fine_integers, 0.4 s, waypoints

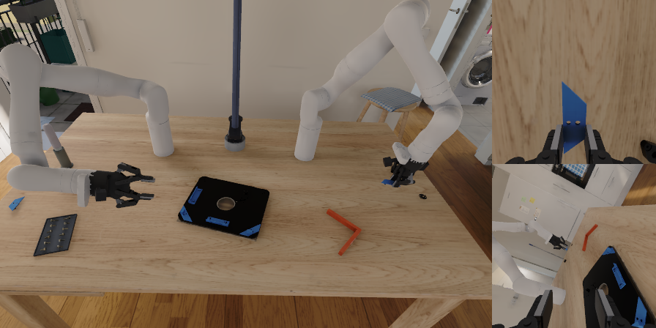R 504 -247 203, -6 99 -16, 42 -12 -90, 44. L 309 633 86, -17 -3 -98, -99 3 17, 21. Camera 1072 28 783, -77 2 -64, 0 100 4
50410,-24707,20348,-16860,-4253,-2674,4439,30858,63331,8634,20880,-21441,-1453,2130

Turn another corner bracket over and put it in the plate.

50844,-9581,20013,-16914,-4235,-2709,1969,38056,48619,11744,19859,-18717,2117,0
